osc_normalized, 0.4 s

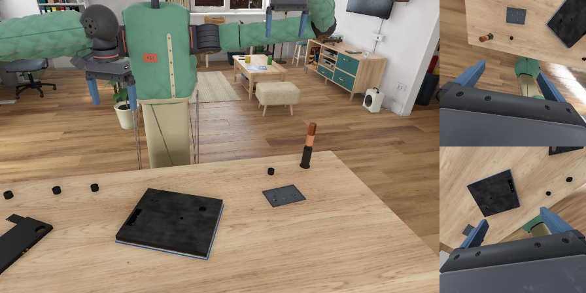R 735 -129 451, 1 -1 -100, -46 -89 1, 110. L 553 439 597, 0 0 -100, 0 -100 0, 110. Base. Camera 1531 21 758, -84 17 -51, 19 98 1

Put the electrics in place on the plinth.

[-0.024, -0.359, -0.418, 0.014, -0.008, -0.453, -1.00, -0.003, -0.002, 0.002, 0.000, 0.000, 0.000, -1.00, 0.000, 0.000, 0.000]
